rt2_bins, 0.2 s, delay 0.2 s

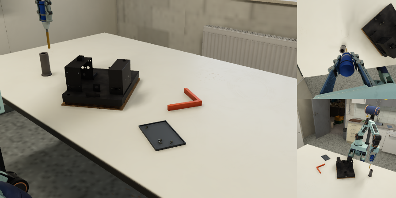R 490 306 268, 0 0 -100, 10 -99 0, 36. Base. Camera -203 -953 514, 66 62 -42, 69 -73 0

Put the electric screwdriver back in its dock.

0 125 133 129 127 127 132 253 128 128 128
